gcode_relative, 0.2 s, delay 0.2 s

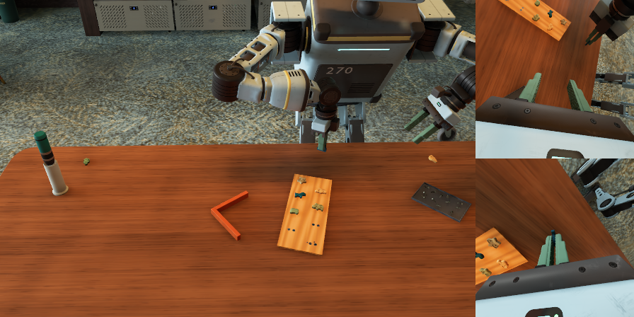R 340 -134 58, 0 5 -100, -85 52 2, 6. L 463 99 191, 0 -60 -80, -100 -6 5, 52. Base. Camera 1445 -440 893, -78 1 -63, 2 100 0

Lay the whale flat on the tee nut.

T1 G91 G1 X24.3 Y17.1 Z14.8 A6.6 B2.7 C-9.4 S0.0
T2 G91 G1 X5.0 Y-22.2 Z-17.5 A-2.1 B-1.4 C-1.3 S52.3
